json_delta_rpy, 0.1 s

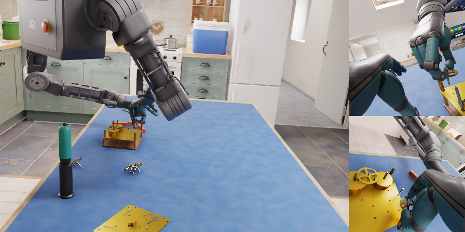R 381 92 78, -3 2 -100, 7 100 1, 17, tips 17 24 106, 17 67 108, 7 45 65, -10 42 57. L 459 131 70, 15 -64 -75, -58 56 -59, 96, tips 15 12 123, 21 -106 124, 4 -106 125, -13 -107 122. Base. Camera -558 -1116 567, 67 69 -28, 73 -68 6

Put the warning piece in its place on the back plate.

{"right": {"position": {"x": -0.3, "y": 0.1, "z": -1.1}, "rotation": {"roll": 0.4, "pitch": 0.9, "yaw": 0.0}, "grip": 0.14}}
